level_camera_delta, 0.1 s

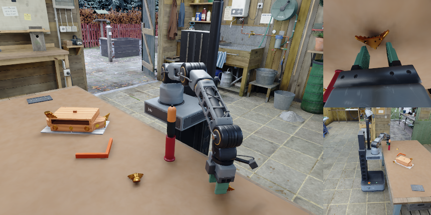R 205 518 574, -2 100 0, 15 0 -99, 44. Base. Camera 549, 1 39 92, 100 -3 0

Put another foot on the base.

R503508501500500500490 B500500500
